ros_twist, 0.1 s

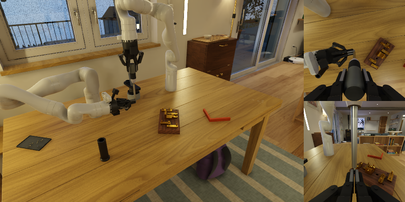R 334 -190 173, 0 99 -12, 100 0 0, 2. L 332 -168 369, 1 0 -100, 16 99 0, 31. Camera 1186 -616 687, -73 49 -48, 57 82 -3

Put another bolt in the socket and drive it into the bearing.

right_twist: {linear: {x: 0.000, y: 0.000, z: 0.000}, angular: {x: 0.00, y: 0.00, z: 0.00}}
right_gripper: {position: 0.017}
left_twist: {linear: {x: 0.000, y: 0.000, z: 0.000}, angular: {x: 0.00, y: 0.00, z: 0.00}}
left_gripper: {position: 0.000}
